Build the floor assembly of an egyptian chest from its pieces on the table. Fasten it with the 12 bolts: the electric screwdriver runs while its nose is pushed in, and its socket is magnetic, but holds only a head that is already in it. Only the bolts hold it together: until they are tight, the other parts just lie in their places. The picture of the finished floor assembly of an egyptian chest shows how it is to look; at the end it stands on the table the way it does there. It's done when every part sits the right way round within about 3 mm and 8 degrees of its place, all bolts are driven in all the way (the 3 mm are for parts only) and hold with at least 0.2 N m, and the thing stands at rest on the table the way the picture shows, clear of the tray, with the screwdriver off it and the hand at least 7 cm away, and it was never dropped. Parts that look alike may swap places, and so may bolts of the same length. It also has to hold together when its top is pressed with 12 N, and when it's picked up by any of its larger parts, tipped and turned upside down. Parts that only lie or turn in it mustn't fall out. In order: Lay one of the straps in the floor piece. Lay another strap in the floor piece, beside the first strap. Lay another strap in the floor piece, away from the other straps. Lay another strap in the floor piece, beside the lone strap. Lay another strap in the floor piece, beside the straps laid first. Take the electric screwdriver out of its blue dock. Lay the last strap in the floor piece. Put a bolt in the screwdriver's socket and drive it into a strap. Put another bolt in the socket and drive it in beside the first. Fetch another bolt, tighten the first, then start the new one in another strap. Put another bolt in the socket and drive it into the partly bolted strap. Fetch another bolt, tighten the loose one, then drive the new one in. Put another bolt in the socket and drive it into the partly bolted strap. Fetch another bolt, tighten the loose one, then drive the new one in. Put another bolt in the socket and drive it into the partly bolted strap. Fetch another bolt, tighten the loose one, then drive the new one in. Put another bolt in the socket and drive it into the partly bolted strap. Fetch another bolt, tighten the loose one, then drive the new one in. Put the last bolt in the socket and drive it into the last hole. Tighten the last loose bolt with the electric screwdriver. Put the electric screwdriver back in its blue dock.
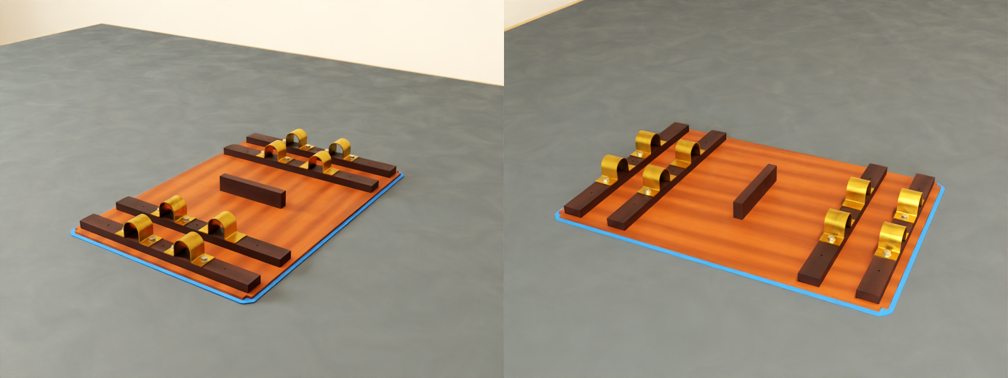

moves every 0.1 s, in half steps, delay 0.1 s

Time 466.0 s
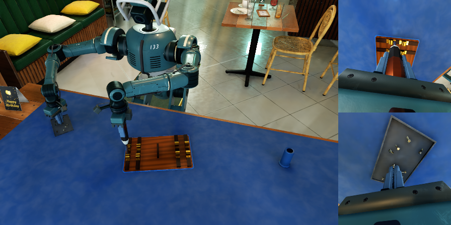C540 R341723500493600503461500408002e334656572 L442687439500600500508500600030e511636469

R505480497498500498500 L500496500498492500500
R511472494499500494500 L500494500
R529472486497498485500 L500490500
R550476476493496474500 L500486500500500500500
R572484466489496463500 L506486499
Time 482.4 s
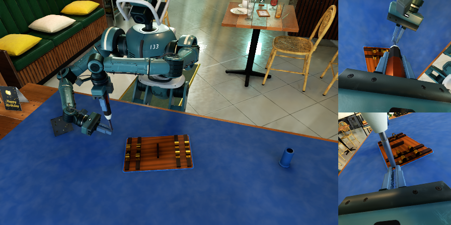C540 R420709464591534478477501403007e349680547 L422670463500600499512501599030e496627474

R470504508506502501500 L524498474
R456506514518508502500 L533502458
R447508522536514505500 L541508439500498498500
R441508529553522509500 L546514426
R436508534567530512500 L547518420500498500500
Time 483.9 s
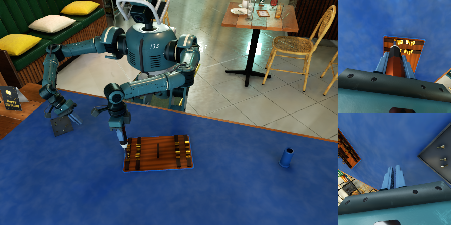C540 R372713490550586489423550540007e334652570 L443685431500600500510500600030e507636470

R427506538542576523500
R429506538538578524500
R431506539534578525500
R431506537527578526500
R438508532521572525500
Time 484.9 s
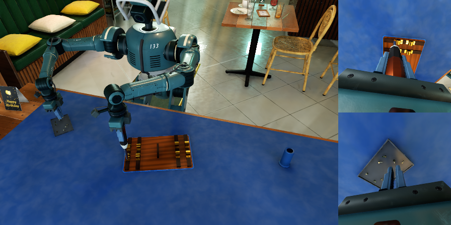C540 R343718505508600499507500600007e333649579 L443685431500600500510500600030e507636470

R500508500
R500504500500500500500
hold
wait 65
L500500500
L500502502
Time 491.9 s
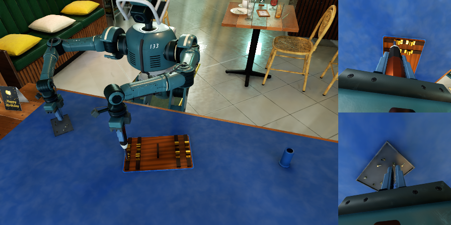C540 R342720505507600499508500600007e333650579 L443685431500600500510500600030e507636470

L500502502
L500502502
L500502500
L500502500
L500502502
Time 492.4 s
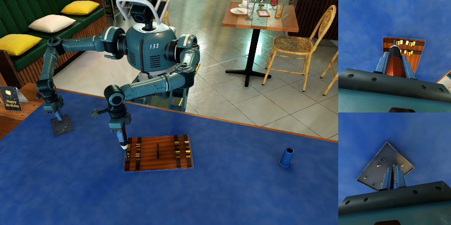C540 R342720505507600499508500600007e333650579 L443686431500600500510500600030e507637470

L500502502
L500502500
hold
L500502500
L500498500
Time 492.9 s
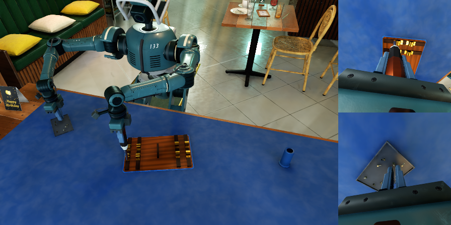C540 R342720505507600499508500600007e333650578 L443687431500600500510500600030e507637469

hold
hold
hold
hold
hold
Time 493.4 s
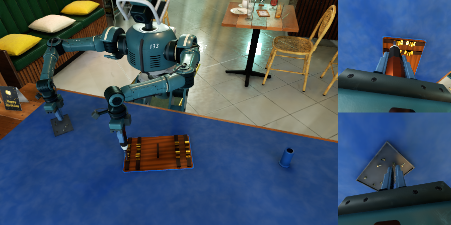C540 R342720505507600499508500600007e333650578 L443687431500600500510500600030e507637469

hold
hold
hold
R500502500
R502504500
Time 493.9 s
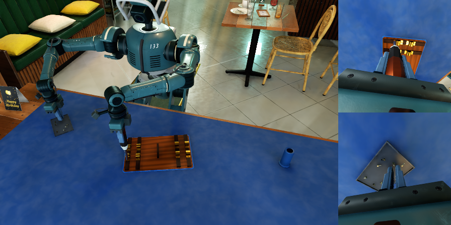C540 R342720505507600499508500600007e333650579 L443687431500600500510500600030e507637469

R502506500
R502508500
R500508502
R500506502
R500504500
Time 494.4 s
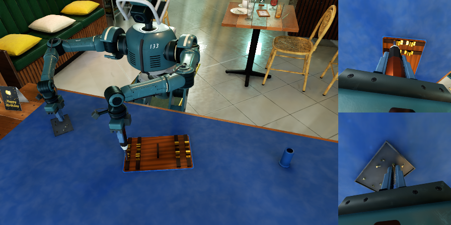C540 R343722505507600499508500600007e333650578 L443687431500600500510500600030e507637469

R500502500
R500502500
R500502500500500500493
hold
hold
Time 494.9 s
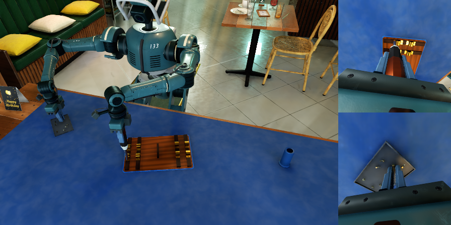C540 R343723505507600499508500600003e333650578 L443687431500600500510500600030e507637469

hold
hold
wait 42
R500500500
R498496500 L500500502
R500488500 L500504502
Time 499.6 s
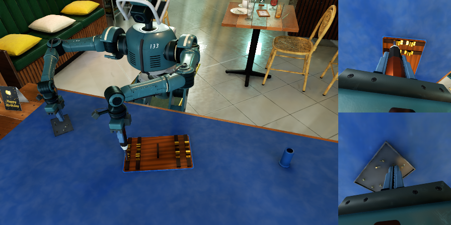C540 R343723505507600499508500600002e333650578 L443687431500600500510500600030e507637469

R505478497498494498500 L500508500
R512472492495486495500 L500510500
R528474485490470490500 L500510500
R544480476483450482500
R560490465474434478500
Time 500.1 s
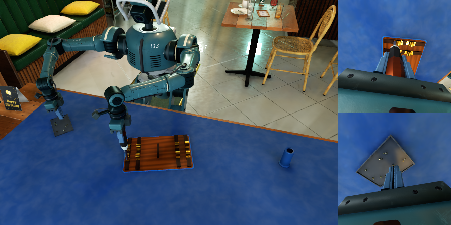C540 R346717503512599496496504600002e333649579 L443687431500600499510501600030e507637469

R571496462466424477500
R576496458457420479500 L500508500
R576496456451420480500
R576496458446424483500
R576496458442426486500e503514484 L500510500
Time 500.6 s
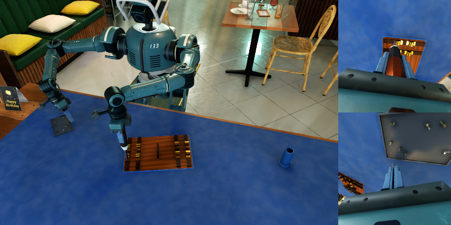C540 R366715493542588480434545560002e333653576 L443688431500600499510501600030e507637469

R576496458437430489500
R574496458432434492500
R574496460429438496500
R574492460425442497500
R574492460421446498500
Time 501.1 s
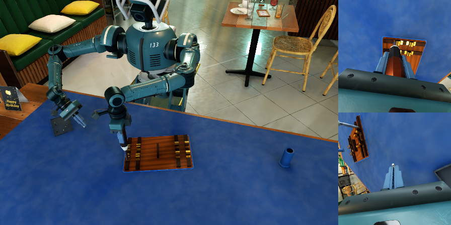C540 R384714483564569467424563484002e334659572 L443688431500600499510501600030e507637469

R574494460418450502500
R572494460418458504500 L500510500
R569492461420466504500e523562476
R564492464432474504500
R560492467448482504500
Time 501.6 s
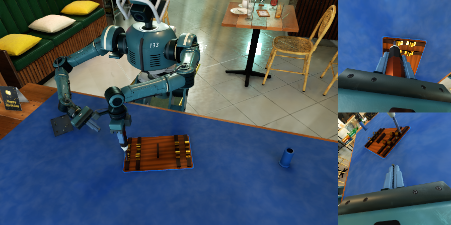C540 R406713471582537456447517417002e341678563 L443688431500600499510501600030e507638469

R553490472469490502500
R541492478487498502500
R528494485496500499500 L500510500
R516496491
R507500495500500500500
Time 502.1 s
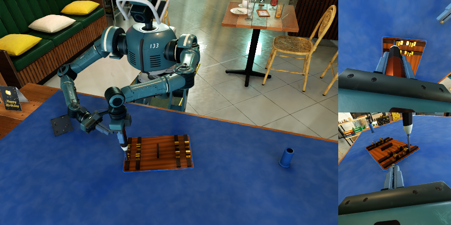C540 R417711465584529454453499412002e345682558 L443688431500600499510501600030e507637469

R500500498
hold
hold
hold
hold
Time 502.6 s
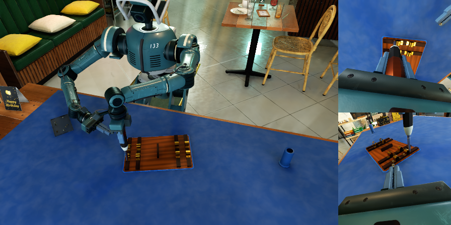C540 R418711464584529454453499412002e345683558 L443688431500600499509501600030e507638469

L500510500500500500500
hold
hold
L500508500
hold
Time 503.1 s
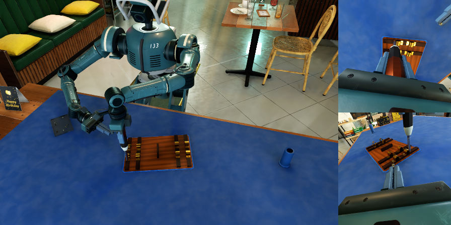C540 R418711464584529454453499412002e345683558 L443688431500600499509501600030e507638469

hold
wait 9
L500506500500496500500
L500502500500492500500
L500500500500492500500
L500498500
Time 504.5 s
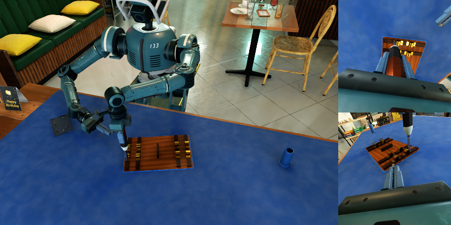C540 R418711464584529454453499412002e345683558 L443688432500600499506501600030e507637469

L500496500
L500492500
L508488500
L516488501
L514492501500500500500
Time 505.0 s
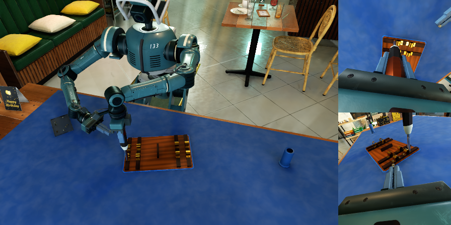C540 R418711464584529455453499412002e345682558 L444687431500600499505501600030e509637469

L504498501
L500498500
hold
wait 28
L500492500
L500486500
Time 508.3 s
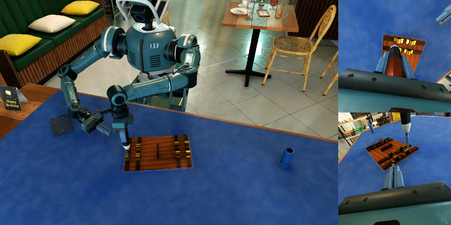C540 R418711464584529455453499412002e345683558 L445686432500600499505501600030e510636469

L499478504500494500500
L499472506500486500500
L496472511500468500500
L494476519500448500500
L491486525500430500500
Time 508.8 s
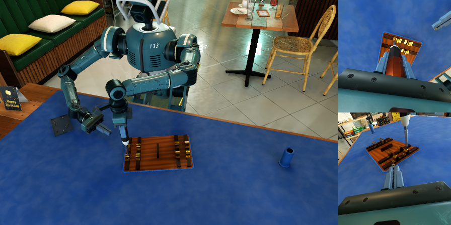C540 R418711464584529455453499412002e345683558 L444680433500600499486501599030e510634470

L490496529500420500500
L493506525500430500500
L494514517500446500500
L498520510500468500500
L499522506500486500500
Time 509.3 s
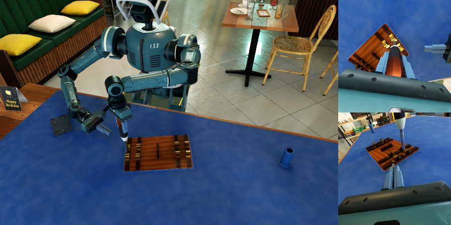C540 R418711464584529455453499412002e345683558 L442682440501600500432501574030e511633470

L499516504
L500510502
hold
hold
L500498500
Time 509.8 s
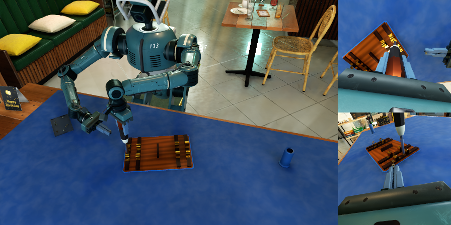C540 R418711464584529455453499412002e345683558 L442686440501600500430501572030e511635469

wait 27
L500500500
L498502500
L498504500
L500502500
L502502500
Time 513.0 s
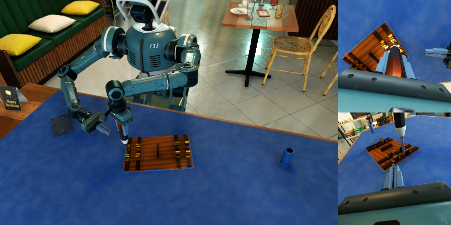C540 R418711464584529455453499412002e345683558 L442686440501600500430501572030e511635469

L502504500
L500508500
L500510500
L500512498
L502512498
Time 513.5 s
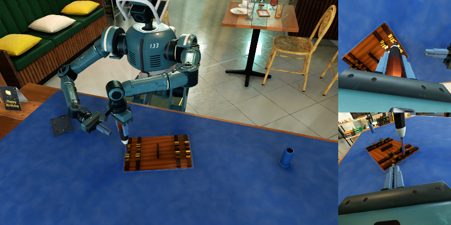C540 R418711464584529454453499412002e345683558 L442687440501600500430501572030e511635469

L502512500
hold
L498512500
L500510498
hold
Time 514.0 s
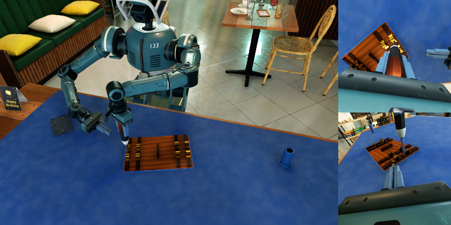C540 R418711464584529454453499412002e345683558 L442688440501600499430501571030e511636469

hold
L500508500
hold
hold
L500508500
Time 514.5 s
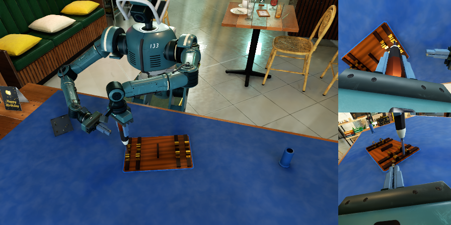C540 R418711464584529455453499412002e345683558 L442688440501600500430501571030e511636469

hold
L500510500
hold
hold
hold
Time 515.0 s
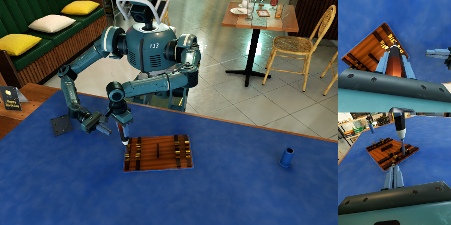C540 R418711464584529454453499412002e345683558 L442688440501600500430501571030e511636469

hold
hold
L500508500
hold
hold
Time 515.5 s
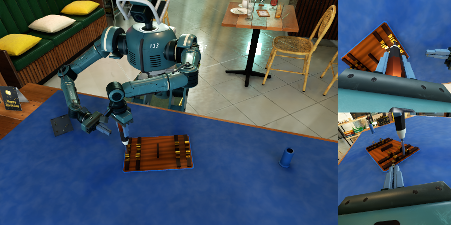C540 R418711464584529454453499412002e345683558 L442688440501600500430501571030e511636469

L500508500
hold
hold
hold
L500508500500500500500
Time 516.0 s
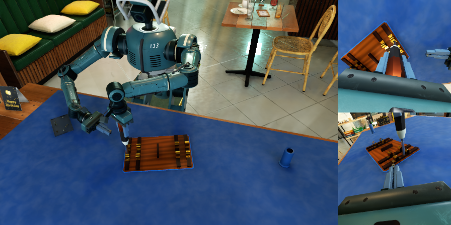C540 R418711464584529454453499412002e345683558 L442688440501600500430501571030e511636469

hold
hold
hold
hold
L500504500500496500500
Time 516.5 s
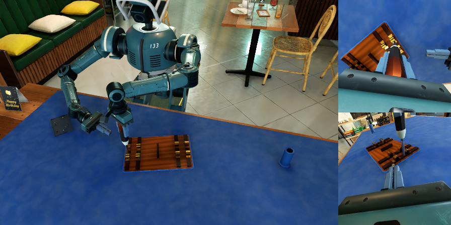C540 R418711464584529454453499412002e345683558 L442688440501600500430501571030e511636469

L500502500500492500500
L502500500500492500500
L502498500
L500494500500500500500
L502490502
